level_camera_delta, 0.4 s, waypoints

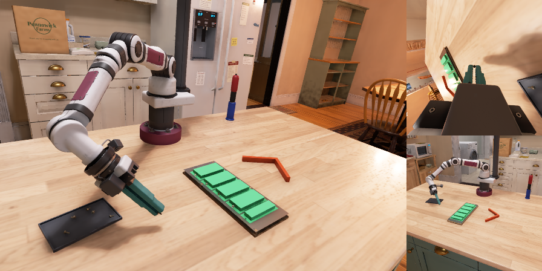R -71 379 454, 69 72 7, -72 69 10, 6. Camera 431, 4 39 92, 100 -9 0

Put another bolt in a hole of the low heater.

R571494508457423512494
